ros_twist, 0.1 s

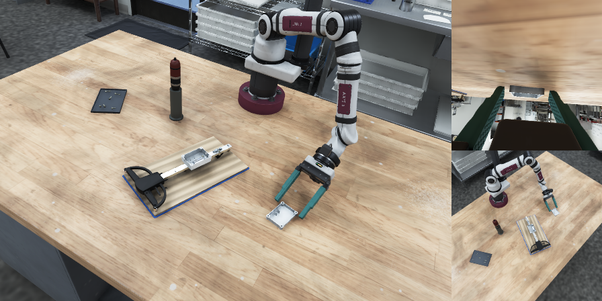R 423 287 774, 82 -21 -53, 24 97 0, 66. Camera 1030 378 1448, -68 -33 -66, -50 86 8

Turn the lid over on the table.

twist: {linear: {x: 0.000, y: 0.000, z: 0.000}, angular: {x: 0.00, y: 0.00, z: 0.00}}
gripper: {position: 0.063}
